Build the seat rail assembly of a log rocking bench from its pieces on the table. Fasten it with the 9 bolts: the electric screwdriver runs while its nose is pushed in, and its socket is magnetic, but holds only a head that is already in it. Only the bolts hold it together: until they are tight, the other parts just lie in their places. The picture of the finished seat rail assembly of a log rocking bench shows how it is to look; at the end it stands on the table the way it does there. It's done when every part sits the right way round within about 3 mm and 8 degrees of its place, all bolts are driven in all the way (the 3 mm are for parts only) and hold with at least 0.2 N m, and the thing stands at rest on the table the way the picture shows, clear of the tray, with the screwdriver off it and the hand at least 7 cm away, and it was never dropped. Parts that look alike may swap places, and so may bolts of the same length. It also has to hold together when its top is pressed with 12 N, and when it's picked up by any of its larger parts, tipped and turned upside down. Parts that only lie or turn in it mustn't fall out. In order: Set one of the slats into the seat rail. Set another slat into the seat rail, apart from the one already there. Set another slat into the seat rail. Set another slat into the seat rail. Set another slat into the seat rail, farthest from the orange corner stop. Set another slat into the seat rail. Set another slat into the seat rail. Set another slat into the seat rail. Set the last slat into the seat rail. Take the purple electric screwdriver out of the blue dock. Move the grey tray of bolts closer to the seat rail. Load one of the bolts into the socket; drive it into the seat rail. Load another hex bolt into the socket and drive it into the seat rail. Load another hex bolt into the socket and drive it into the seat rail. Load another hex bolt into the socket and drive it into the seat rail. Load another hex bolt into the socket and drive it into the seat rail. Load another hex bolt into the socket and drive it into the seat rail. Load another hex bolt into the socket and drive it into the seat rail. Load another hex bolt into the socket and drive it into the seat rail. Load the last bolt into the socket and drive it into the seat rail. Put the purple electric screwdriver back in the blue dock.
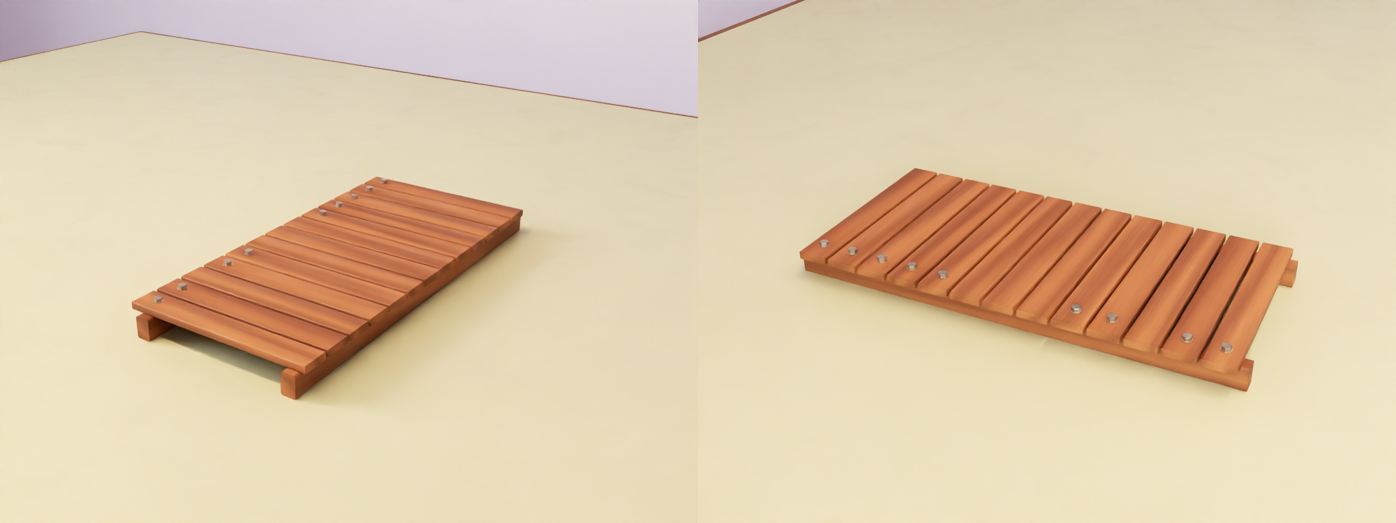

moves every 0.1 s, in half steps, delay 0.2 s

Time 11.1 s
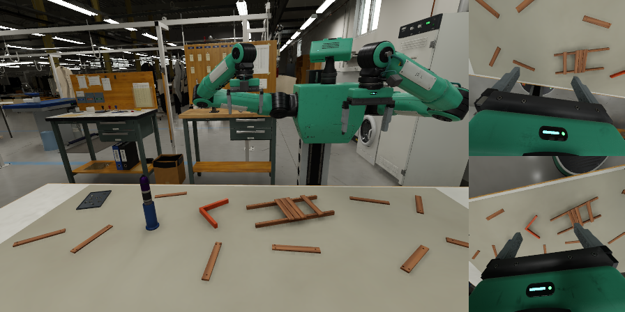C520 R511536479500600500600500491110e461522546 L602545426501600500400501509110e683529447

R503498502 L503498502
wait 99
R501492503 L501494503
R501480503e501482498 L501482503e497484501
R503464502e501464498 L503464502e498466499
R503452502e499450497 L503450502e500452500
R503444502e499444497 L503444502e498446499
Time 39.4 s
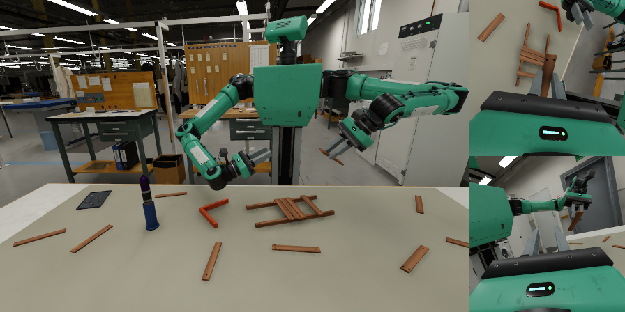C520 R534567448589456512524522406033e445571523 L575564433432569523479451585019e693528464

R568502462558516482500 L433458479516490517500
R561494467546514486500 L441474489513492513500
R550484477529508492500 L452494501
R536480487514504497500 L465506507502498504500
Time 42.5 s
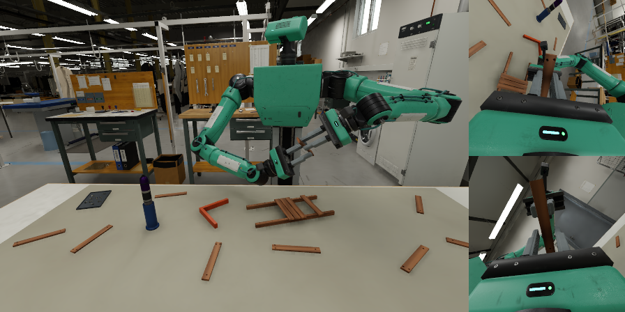C520 R562560434578444471520565427033e459582521 L554555427419553525480435573019e681533456

R498498503
hold
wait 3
R499498502500500500467
hold
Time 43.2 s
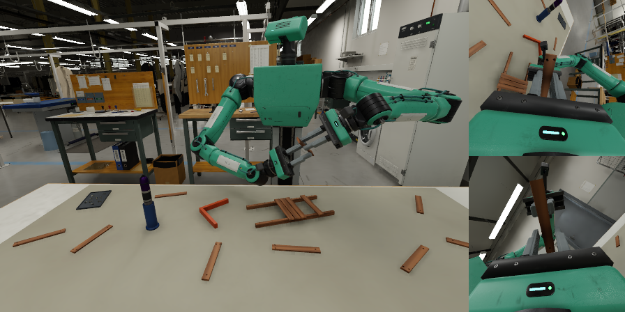C520 R562561434578444471520565427033e459583521 L554555427419553525480435573019e681533456

hold
hold
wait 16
L498498503500500500515
L498498503500500500513
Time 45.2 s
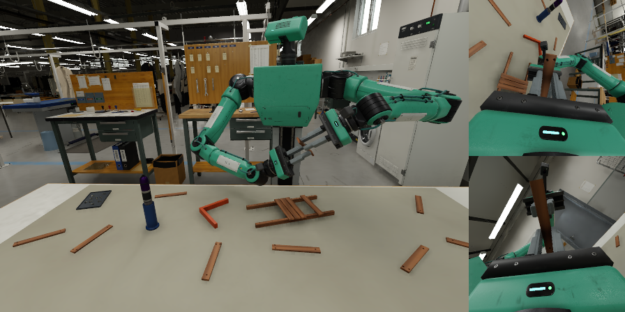C520 R562561434578444471520565427020e459582521 L554555427419553525480435573019e681533456

hold
hold
R500498504
hold
L501498503
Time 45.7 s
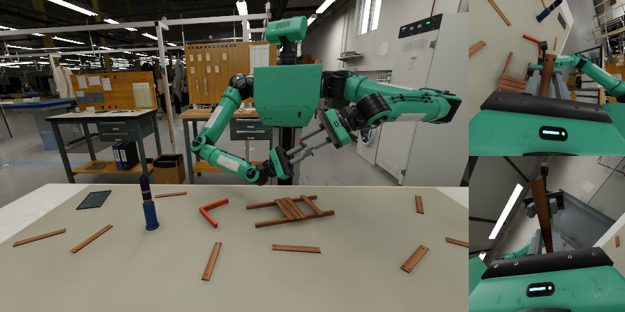C520 R562561434578444471520565427020e459582521 L554555427419553525480435573032e681533456

R494506506491498504500 L510492499e504492500
R488516511481498507500 L522484495
R493524515464496516500e499476476 L536476492498500499500
R501530517449492522500 L545472488498500496500
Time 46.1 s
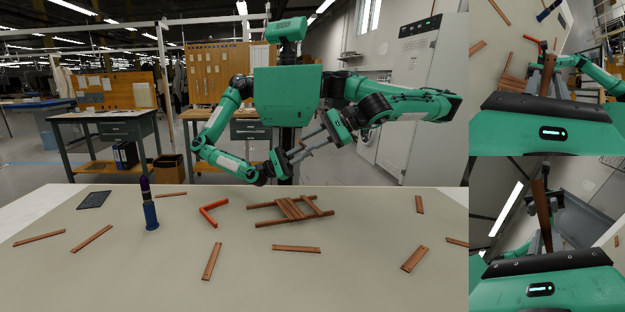C520 R561563435579444475519561423020e458582520 L556554427419553525480435573032e683532457

R508532517439488526500 L558480479495498492500
R510536518436488526500 L566496470491498488513
R511534516434486527500 L565516463488498485500
R508534517434484527500e522454445 L559534461487498483500
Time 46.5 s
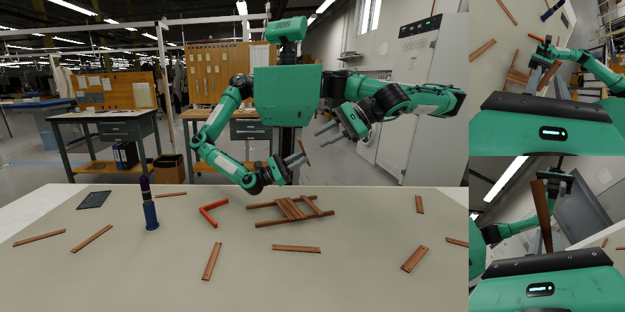C520 R562570438589454503517528405020e461576512 L568551422422558522476439575032e689528460

R509532515434482527500 L555548461488498481500
R508534514434482527500 L553550460488498478500
R506536513434480527500 L553554460487498475500e499492497
R504534512435478528500e520446456 L551552459488498474500
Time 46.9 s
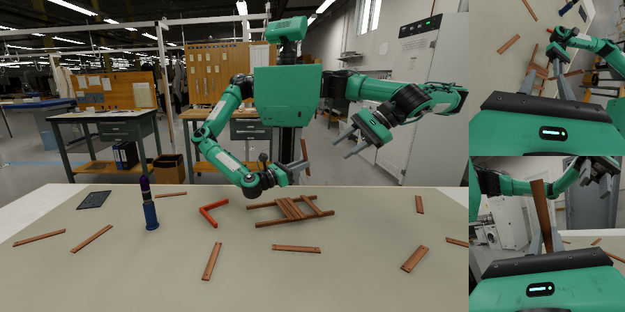C520 R564578441593481530528485405020e465567502 L581560413430570516467449580045e692527463

R503534511437476529500 L551552459488498474500
R502534508436476531500 L552552462489498472500
R502540508438474532500 L554556463490496470500
R501536506439474533500 L553554460490496470500
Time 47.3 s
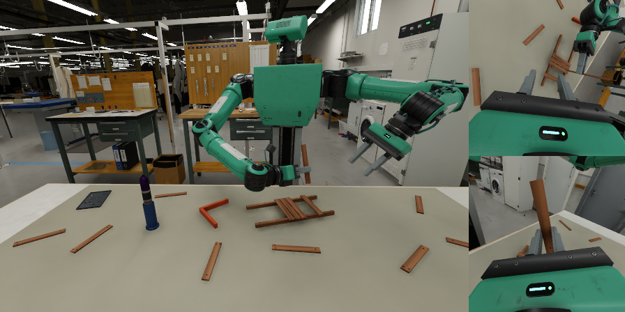C520 R564585443588513545546456423020e467558496 L591570405443581509459462583045e692525462

R499536502441474534500e509440470 L553554460491498469500
R499536502442472537500 L555554461493498470500
R496536500445472539500 L552552462495498471500
R496538500444472541500 L554554463495498471500
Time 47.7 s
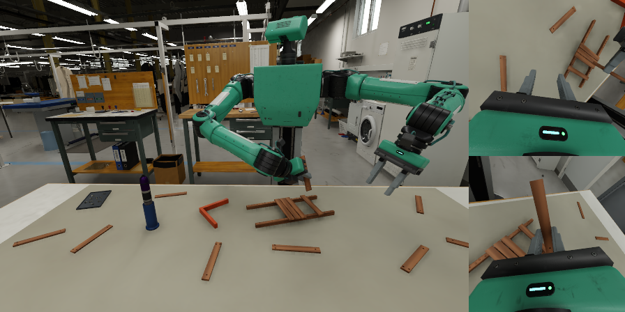C520 R565594443567558545574444463020e469544488 L604584395464593503450478584045e689526460

R494538499446472542500 L554554463496498469500
R493538496449474544500e532432475 L553552464496498472500
R492538495450476547500 L550552465499498476500
R492538495452478548500 L548552468499498478500
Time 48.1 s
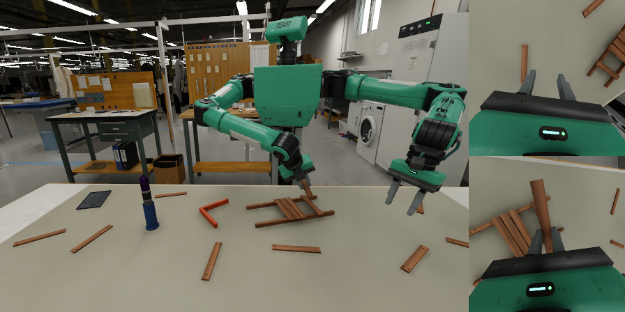C520 R564603442536589526593462500020e473530484 L616596386484599500446491584045e684527457

R492536495459482543500 L539552475498498480500
R492532495468488537500 L528548482499498483500
R492534497481494523500 L515540491500498488500
R494538501 L506532499e482510491
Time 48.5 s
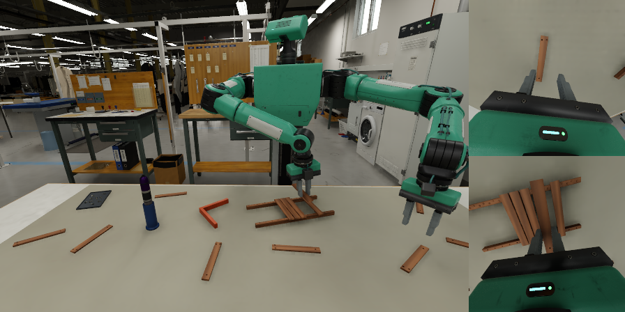C520 R562611440505600500598495519020e483519479 L625607380498600500444499583045e679530454

R498528503 L502518501
L499504502
hold
hold
